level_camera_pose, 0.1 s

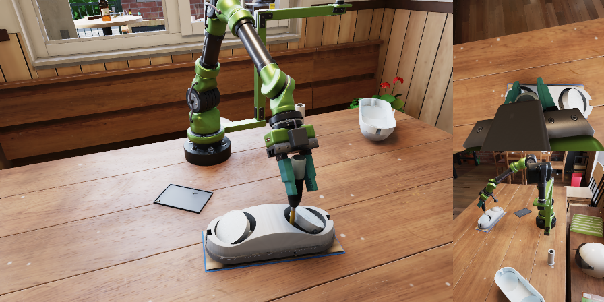R 135 376 512, 16 78 -60, -95 -4 -30, 35. Camera 556, -2 49 87, 100 5 0
R534594378516578440405496470035

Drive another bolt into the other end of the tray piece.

R534594378516579440405496470000
